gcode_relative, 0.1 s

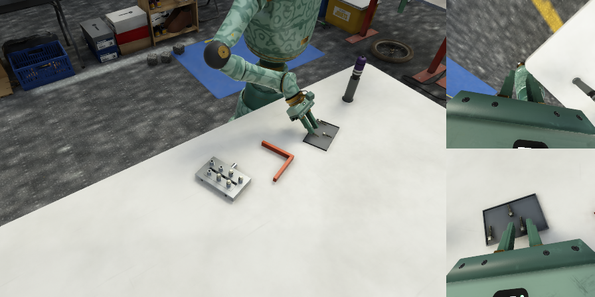R 417 -317 34, 70 5 -71, 7 -100 0, 24. L 400 361 267, 0 0 -100, 30 -95 -1, 24. Base. Camera 758 -1227 911, -45 51 -74, 75 66 0

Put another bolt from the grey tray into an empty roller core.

T1 G91 G1 X-0.2 Y0.4 Z-2.2
